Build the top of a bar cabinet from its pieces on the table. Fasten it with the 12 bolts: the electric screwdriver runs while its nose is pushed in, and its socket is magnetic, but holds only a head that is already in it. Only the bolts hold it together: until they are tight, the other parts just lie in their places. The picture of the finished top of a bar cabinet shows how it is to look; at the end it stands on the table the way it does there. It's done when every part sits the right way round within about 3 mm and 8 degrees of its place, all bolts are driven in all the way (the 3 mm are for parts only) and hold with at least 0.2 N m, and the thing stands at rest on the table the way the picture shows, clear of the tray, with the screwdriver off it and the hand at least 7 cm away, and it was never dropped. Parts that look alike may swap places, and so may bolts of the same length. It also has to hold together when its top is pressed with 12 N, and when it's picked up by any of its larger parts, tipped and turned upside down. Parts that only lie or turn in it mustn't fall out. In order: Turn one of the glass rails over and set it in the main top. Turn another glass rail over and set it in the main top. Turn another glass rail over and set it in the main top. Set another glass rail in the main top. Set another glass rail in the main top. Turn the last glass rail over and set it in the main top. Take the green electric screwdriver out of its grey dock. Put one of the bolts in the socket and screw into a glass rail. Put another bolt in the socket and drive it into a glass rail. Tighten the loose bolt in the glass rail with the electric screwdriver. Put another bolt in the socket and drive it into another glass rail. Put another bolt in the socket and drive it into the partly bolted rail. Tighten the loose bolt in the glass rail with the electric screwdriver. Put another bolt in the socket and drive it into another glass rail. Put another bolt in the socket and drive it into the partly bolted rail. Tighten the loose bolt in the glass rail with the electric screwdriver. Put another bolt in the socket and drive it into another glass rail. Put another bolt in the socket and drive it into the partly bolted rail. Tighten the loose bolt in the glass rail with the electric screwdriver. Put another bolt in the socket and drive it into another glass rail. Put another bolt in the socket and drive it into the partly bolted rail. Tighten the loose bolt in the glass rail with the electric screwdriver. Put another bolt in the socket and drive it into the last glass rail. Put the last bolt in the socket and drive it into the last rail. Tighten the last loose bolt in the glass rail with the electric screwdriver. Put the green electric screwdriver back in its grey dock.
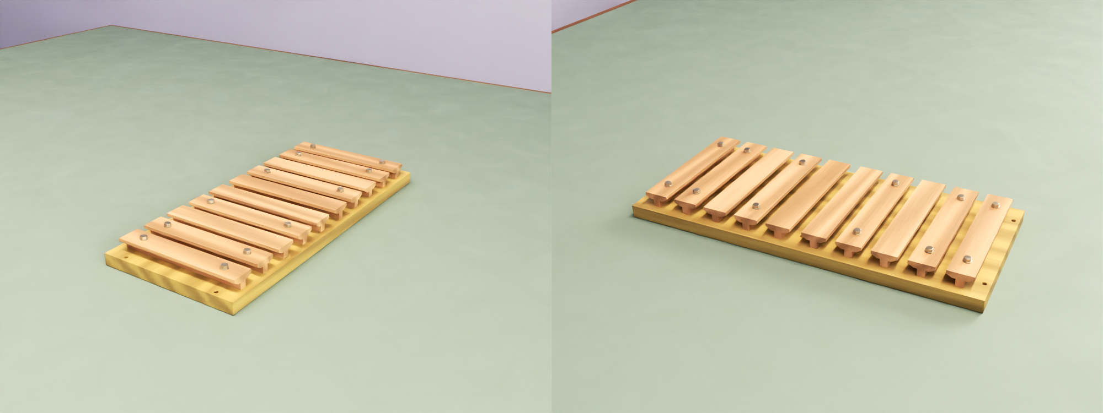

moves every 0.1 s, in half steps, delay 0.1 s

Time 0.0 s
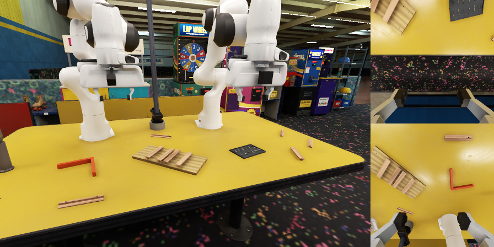C517 R440530411500600500405500470080e375435503 L556526398500600500595500530080e550444514

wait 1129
R501502503500500500460
R505508512500496500460 L500502506498500506500
R509516526500490500460 L498506514496500511500
R519530548500482500460 L499512525493500523500
R529542568500476500463 L497516537489500534500
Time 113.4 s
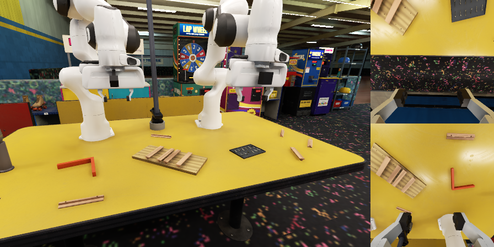C517 R441531414500600500406500467059e375435503 L556527399496600499595504530080e550443515

R533548583500470500500 L501520551486498544500
R531550589500468500500 L495522557483500547500
R532554592500468500500 L496522560485500550500
R535556588500468500500 L498522560486500552500
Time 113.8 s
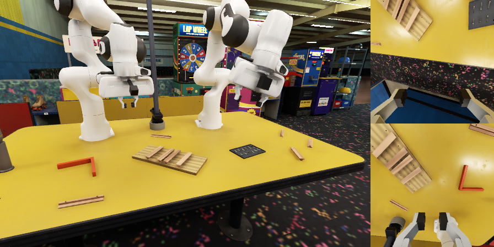C517 R448543433499600500416500446022e374435507 L555532410463592488588538527080e552439526

R537556589500468500500 L499524558484500552500
R539556590501468498500 L497526558484500552500
R536556593501468498500 L499522558486500552500
R532558594501468498500 L501522557486500552500
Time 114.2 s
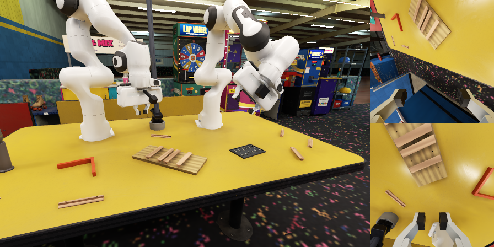C517 R456554452500600500431499427022e377435505 L555537423432570478567571520080e554438529

R531560589500468500500 L503522557486500552500
R532560585502468501500 L504524560486500552500
R537558585503466499500 L504522560484500552500
R539556585501466498500 L503522559484500552500
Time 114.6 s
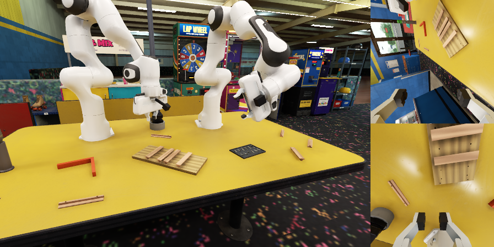C517 R462567471499600500451499413022e387435499 L555542435412538472537592511080e560440526

R539558585501468498500 L502520555487500548500
R537556583501470498500 L500516546489502543500
R535556578503474499500 L498510533492502531500
R531552570503482499500 L502506521496502520500
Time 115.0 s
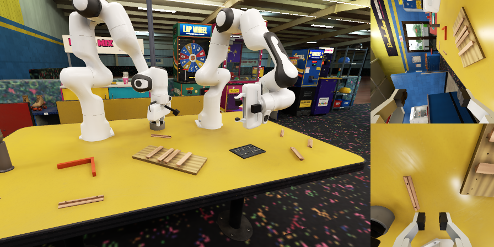C517 R469577486499600499470499405022e398438493 L555545444405509469509600502080e567444520

R523542553501492498500 L501502511
R517528534501496498500
R510514516
L500500500500500500500
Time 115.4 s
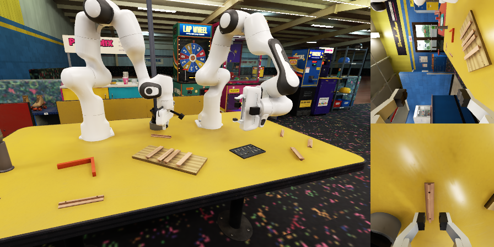C517 R474586498499600499478499402022e410443488 L555546447405500470500600500080e570446518

hold
hold
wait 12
R500502500
R500512500
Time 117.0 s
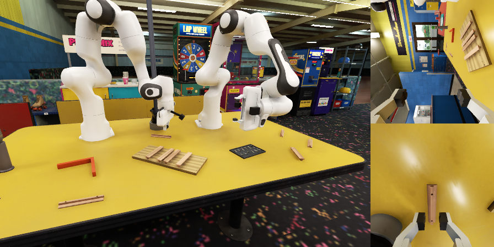C517 R474587499500600500478500402022e410444487 L555546447405500470500600500080e570446518

R498524499
R497536501
R497544501
R497540501
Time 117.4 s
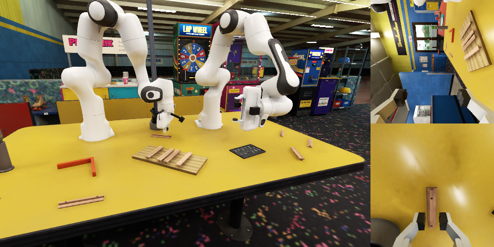C517 R474592499499600500478500402022e417448486 L555546447405500470500600500080e570446518

R500528500
R500516500
R498510499
R499504502
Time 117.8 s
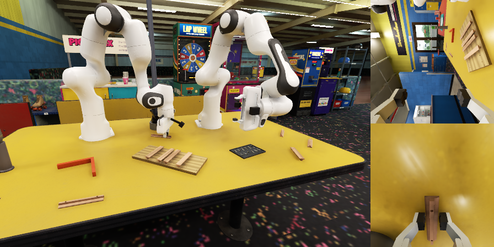C517 R474598499500600500478500402022e422451486 L555546447405500470500600500080e570446518

hold
R500500500
R501500498500500500478
R500500500
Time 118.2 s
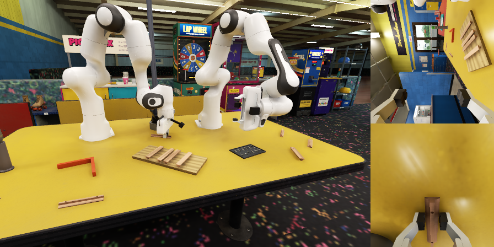C517 R474598499500600500478500402022e422451486 L555546447405500470500600500080e570446518

hold
hold
hold
hold
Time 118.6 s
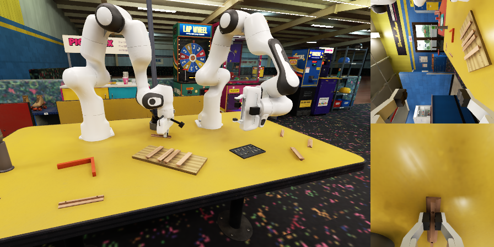C517 R474598499500600500478500402007e422451486 L555546447405500470500600500080e570446518

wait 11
R501498498 L498500499500500500460
R501486496 L490500499500500500460
R503462490 L473498498500500500460
R506432481 L453494496500500500464
R509412471503502499500 L437490493
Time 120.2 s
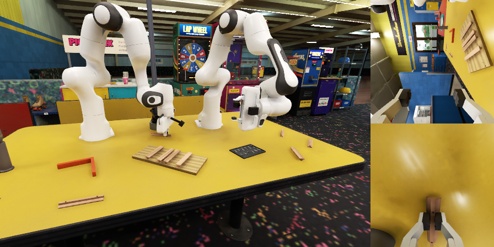C517 R474593497500600500478500402007e414446486 L551546447405500470500600500053e568445519

R510406461506506500500 L427486492
R508412452513510498500 L423484493
R509426444522516496500 L425486493
R507440437529520494500 L426488494
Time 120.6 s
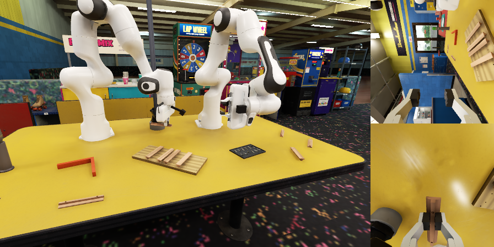C517 R476576490502600505475505403007e400439490 L538543445405500470500600500039e563443521

R504448426537526488500 L421488497
R501452416543532482500 L415486497
R500456412547534477500 L414486494
R500458412546534474500 L414484492
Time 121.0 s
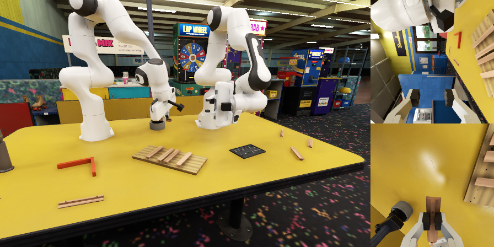C517 R477565475514595529460533414007e393437495 L521540444405500470500600500039e556440524

R500460412544536472500 L414482492
R503460411541536469500 L415482490
R503458409540534466500 L422488488
R502454406538534464500 L433492488
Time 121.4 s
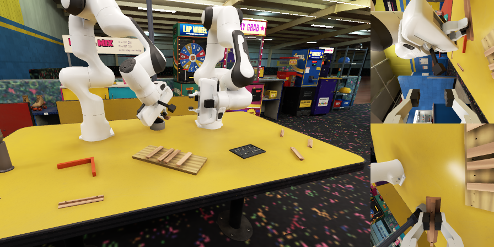C517 R477556457542575550452566442007e390437488 L503537443405500470500600500039e549439527

R502454404535534461500 L453496490
R504454405533534460500 L471498493
R504456405530534457500
R503458403529536454500
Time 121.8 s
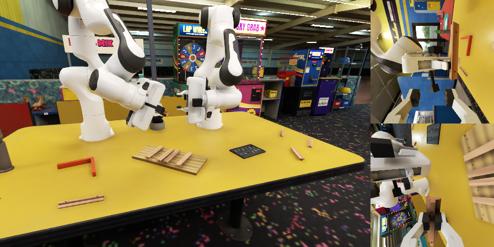C517 R478545435575542551466591477007e389439475 L492536441405500470500600500039e546439526

R506460408525534453500
R511464418522532457500
R531472449514524467500 L500500500
R549484477508516480500
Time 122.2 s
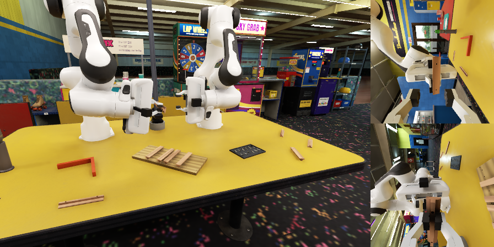C517 R480536416593507535493600497007e389443464 L492536440405500470500600500039e546439526

R552494501503508490500
R539500508
R520502508
R509502505 L500500500
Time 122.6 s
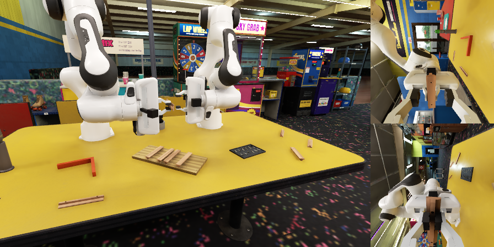C517 R489535415595500530500600500007e391445462 L492536440405500470500600500039e546439526

hold
hold
hold
hold
hold
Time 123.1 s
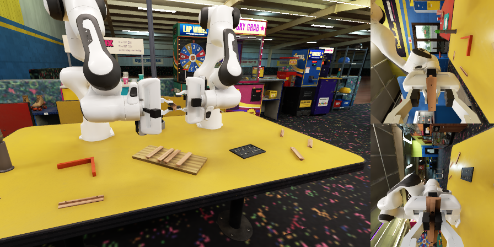C517 R490535416595500530500600500007e392445462 L492536440405500470500600500039e546439526

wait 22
L496500499
L487498496
L475498492
L466498487
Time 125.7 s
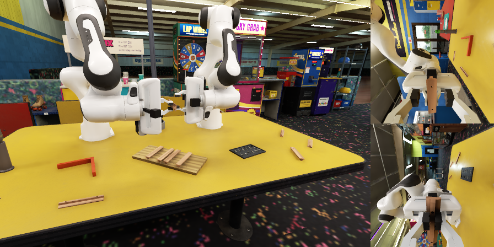C517 R490535416595500530500600500007e392445462 L489536440405500470500600500039e546439526

L467500486
L472500489
L483500495
hold
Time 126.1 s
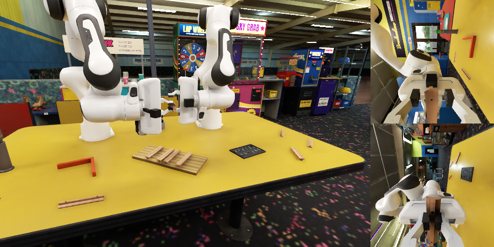C517 R490535416595500530500600500007e392445462 L483536437405500470500600500039e545440524

hold
L500500500500500500462
hold
hold
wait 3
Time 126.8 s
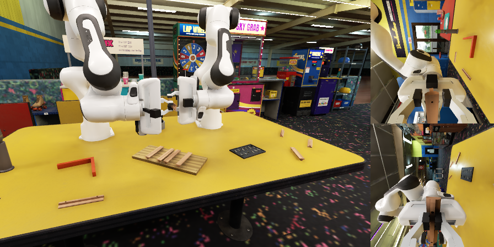C517 R490535416595500530500600500007e392445462 L483535437405500470500600500021e544440524

hold
hold
R500500500502500501500
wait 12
R500500500500500500515
hold
hold
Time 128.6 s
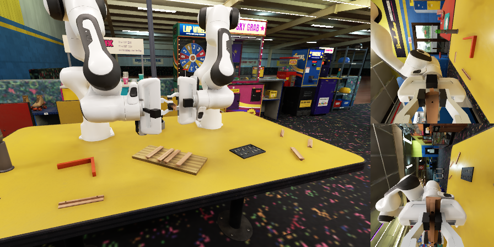C517 R490535416595500530500600500011e392445462 L483535437405500470500600500020e544440524

hold
hold
R490500497 L505500504
R477502493 L512502508501502498500
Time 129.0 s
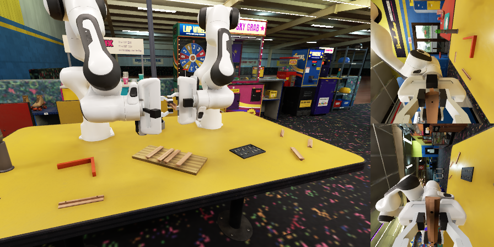C517 R489535416595500530500600500022e392445462 L483535438405500470500600500020e544440524

R453504483499498502500 L510512514504506487500
R428508476499494504500 L497526518506512473500
R420516469494484513500 L480538523507518463500
R428532467490470526500 L473544527509522457500
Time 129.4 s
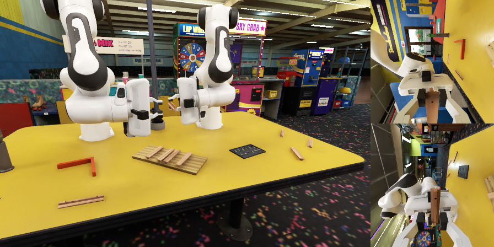C517 R476537411594505535495600498022e388444462 L483541441404517478517599503020e543439527

R442540465482460536500 L470542528508524452500
R449546461477456539500 L471542527507522452500
R452546460476456538500 L473542527505522451500
R451548462472454535500 L472542529503522451500
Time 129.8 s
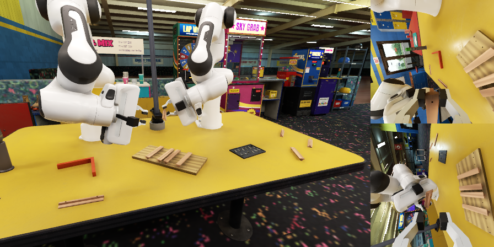C517 R466545404578531555475595482022e388447457 L478549446411546493546589503020e541438528

R453546462469454532500 L472542529498522451500
R454546461467454532500 L470542528496522451500
R454546461464456529500 L472544529496524451500
R455546463463456526500 L475542528494524452500
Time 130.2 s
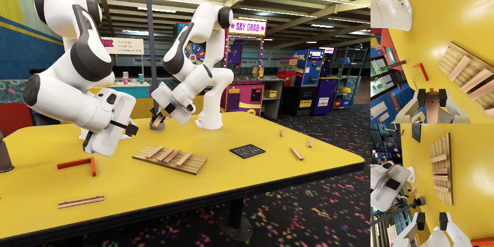C517 R454556395544562565466578448022e391452450 L471559453437577507577563491020e536439527

R453546462459456523500 L477544528491522453500
R452546458458454521500 L474542530489522453500
R451544456457454516500 L474542530487522454500
R452542458456456514500 L472542529484522455500
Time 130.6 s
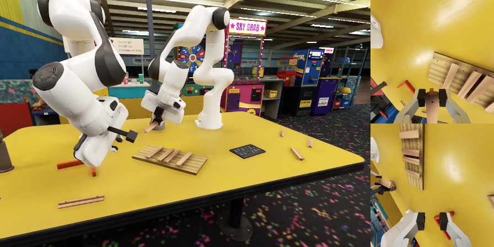C517 R444565386515584552478554419022e394454449 L466567458469595509591533474020e531441523

R454542459453456509500 L475548528484522457500
R457544457453456504500 L480556525485520462500
R455546457453456502500 L488560519487516473500
R459544456454456498500 L494560513493510483500
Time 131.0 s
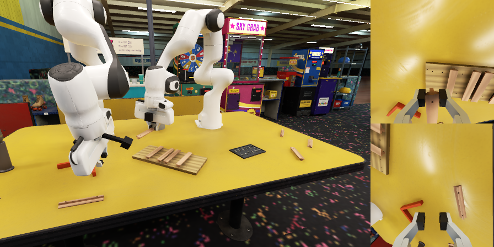C517 R434574377499597524505524403022e395452451 L462578463496600501591504459020e523445518

R459544456459462496500 L498550506
R455548457468470496500 L501538503
R459548462480482496500 L501524503500500500500
R472538470490492497500
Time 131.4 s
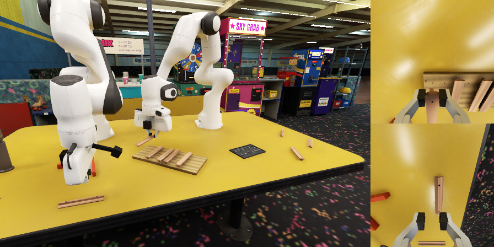C517 R425584369500600502528502404022e393455448 L462586464500600500590500457020e519450513

R486522483
R495508494
hold
hold
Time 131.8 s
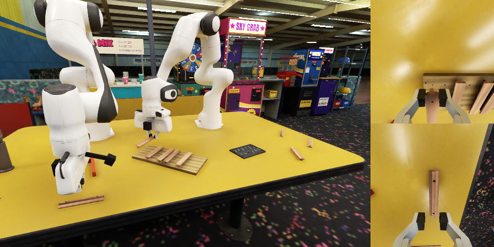C517 R423587366500600500529500404022e393457445 L462587464500600500590500457020e519450513

hold
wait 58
L500506500499500497500
L502512501496500492500
L501522503493500487500
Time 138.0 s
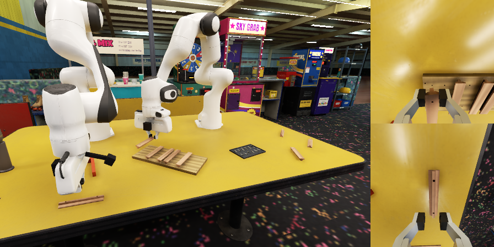C517 R423587366500600500529500404022e393456446 L462588464502600499591498458020e517450513

L501528503492500485500
L501530503495500488500
L500524500
L498518499
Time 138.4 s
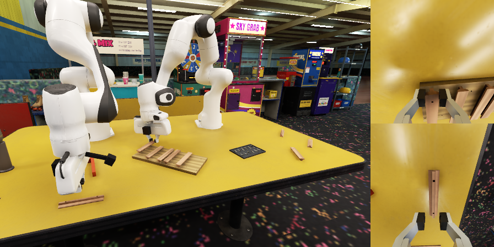C517 R423587366500600500529500404022e393456446 L462593464510599496590489458020e513453513

L500516500
L500510500
L500504500500500500514
L500504500500500500509
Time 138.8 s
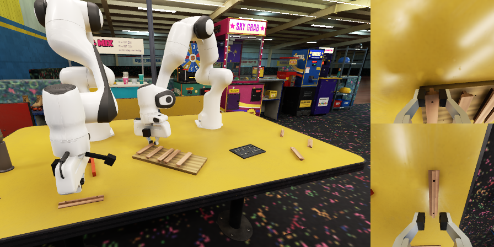C517 R423587366500600500529500404022e393456446 L462595464510599495590489458020e511455511

hold
L502502501
hold
hold
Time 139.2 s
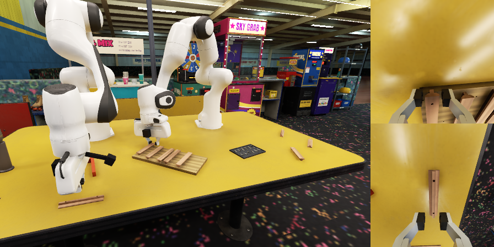C517 R423587366500600500529500404022e393456446 L462596464510599495590489458029e511455511

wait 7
L501500504501500503500
L503500511504500508500
L505498516505500512500
L507498517506502514500
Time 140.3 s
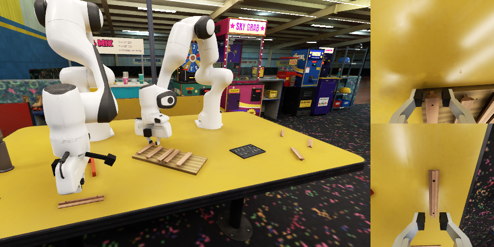C517 R423587366500600500529500404022e393456446 L462596466506600497590493458029e512454511

L506498514505502512500
hold
hold
hold
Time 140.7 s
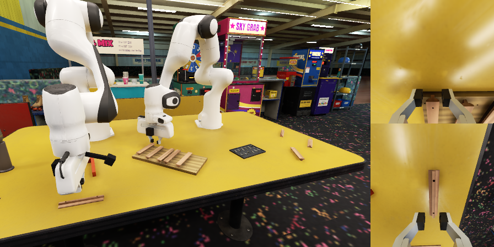C517 R423587366500600500529500404022e393456446 L463595468500600499590500457029e516453510

L500502500500500500471
hold
L500500500
hold
hold
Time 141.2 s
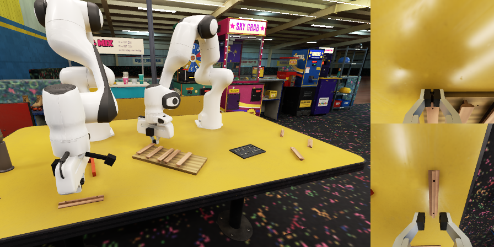C517 R423587366500600500529500404022e393456446 L463596468500600499590500457000e515453510

hold
L499500497
L497500491
L494500486
L491500482
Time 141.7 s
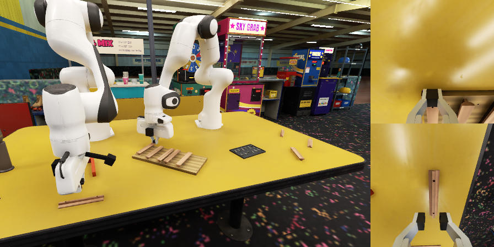C517 R423587366500600500529500404022e393456446 L463596467500600499590500457000e515454509

L493500483
L496500486
L497500491
hold
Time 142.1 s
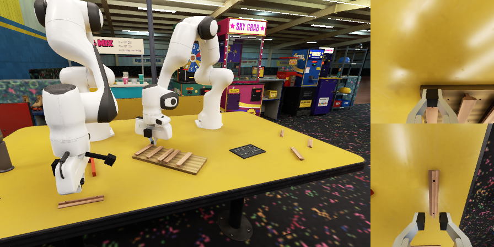C517 R423587366500600500529500404022e393456446 L461596464500600499590500457000e515455508

hold
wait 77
R498508499 L503494505
R498518499 L505488510
R498532499 L505474510
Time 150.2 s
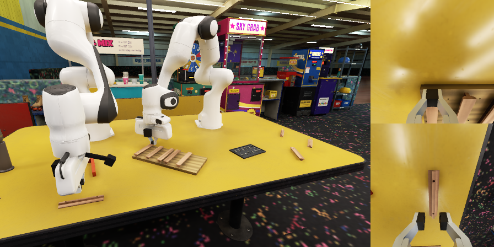C517 R423588366500600500529500404022e393457445 L462595464500600499590500457000e515455508

R498542499 L505458506
R499544502 L500450500
R500534500 L500460500
R503520499 L498476499
